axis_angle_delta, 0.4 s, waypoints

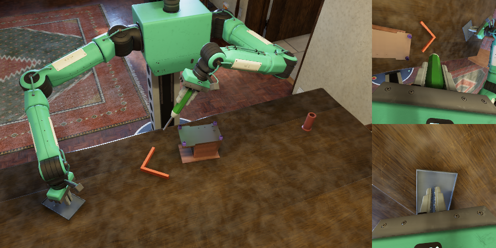R 568 -613 41, 0 0 -100, 83 -55 0, 6. L 494 -109 351, -5 -49 -87, -8 -87 49, 29. Camera 1303 -425 1096, -65 27 -71, 36 93 2

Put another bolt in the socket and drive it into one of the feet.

right position: -0.3 -0.4 -2.7; rotation: 0.04 0.03 1.00 3.0; gripper: 0.8
left position: 0.0 0.0 0.1; rotation: -0.99 0.12 -0.01 0.1; gripper: 0.1
